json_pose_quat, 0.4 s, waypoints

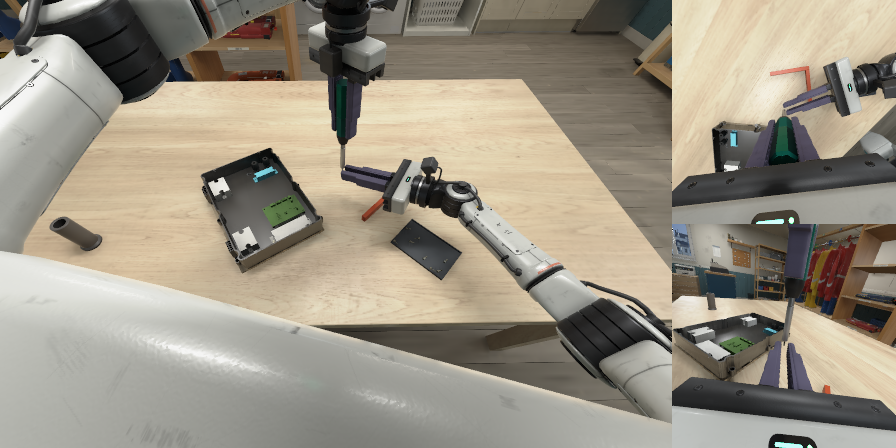R 580 97 108, 25 95 -19, 97 -26 0, 11. L 585 112 233, 0 -1 -100, -50 -87 1, 29. Base. Camera 138 17 569, 53 13 -84, 24 -97 0
{"right": {"position": [0.580, 0.097, 0.108], "rotation": [0.389, -0.611, -0.470, -0.504], "gripper": 0.011}, "left": {"position": [0.585, 0.112, 0.233], "rotation": [0.004, 0.966, -0.258, 0.002], "gripper": 0.029}, "base": [0.000, 0.000, 0.000]}

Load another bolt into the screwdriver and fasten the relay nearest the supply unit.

{"right": {"position": [0.544, 0.027, 0.091], "rotation": [0.242, -0.599, -0.631, -0.429]}, "left": {"position": [0.484, 0.161, 0.199], "gripper": 0.000}}
